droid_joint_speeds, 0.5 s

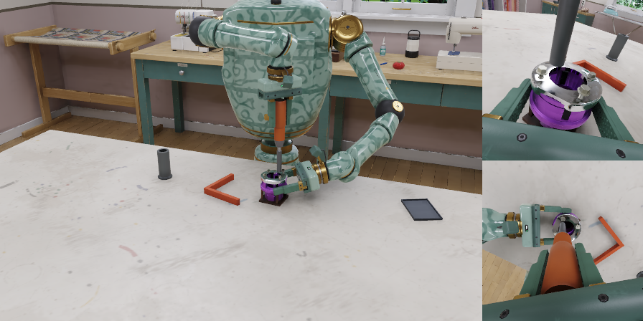R joints 110 -6 -99 57 -109 106 -4, 540 61 251, -1 1 -100, 53 -85 -1, 34. L joints 42 33 -59 76 -54 44 -111, 526 49 50, 25 -94 -21, -97 -26 0, 80. Torso joints 294. Base. Camera 1846 183 705, -90 -16 -40, -17 99 -1

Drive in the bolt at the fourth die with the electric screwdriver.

[0.00, -0.04, -0.01, -0.08, 0.01, 0.01, -0.05, 0.99, 0.00, 0.00, 0.00, 0.00, 0.00, 0.00, 0.00, 0.38, 0.000, 0.000, 0.000, 0.000]
